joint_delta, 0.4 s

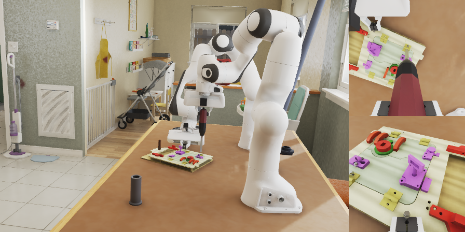R joints -10 29 26 144 96 47 9, 418 -120 38, 0 87 -50, 100 0 0, 2. L joints -4 -8 61 137 10 47 -40, 324 -45 244, 0 0 -100, -100 0 0, 34. Camera 208 1623 590, 15 -96 -22, -99 -16 4

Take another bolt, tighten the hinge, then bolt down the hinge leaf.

R501505499498502497497499 L498502496507498493496466
